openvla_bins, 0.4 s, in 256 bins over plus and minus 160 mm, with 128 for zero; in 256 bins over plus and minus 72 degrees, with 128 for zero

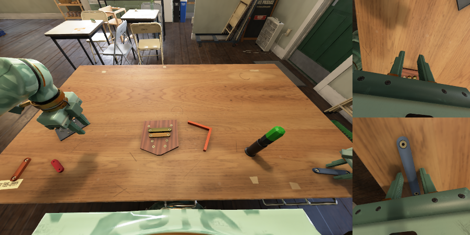R 665 225 492, 0 60 80, 9 -80 60, 37. L -343 35 431, 0 60 80, -5 -80 60, 29. Base. Camera 547, 0 -60 -80

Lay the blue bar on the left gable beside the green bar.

128 129 129 128 128 128 77 128 128 128 128 128 128 68 128 128 128
